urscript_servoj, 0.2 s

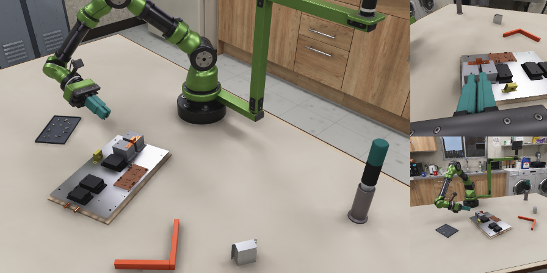R joints 30 43 -4 97 1 121 -30, 337 -53 114, -18 90 -40, 93 29 22, 6. Camera 781 890 757, -54 -60 -59, -74 67 0
servoj([0.5280, 0.7578, -0.0756, 1.6947, 0.0246, 2.1067, -0.5169])
rq_move(238)

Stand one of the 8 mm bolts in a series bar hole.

servoj([0.5341, 0.7512, -0.0756, 1.8326, 0.1354, 2.0889, -0.5188])
rq_move(255)
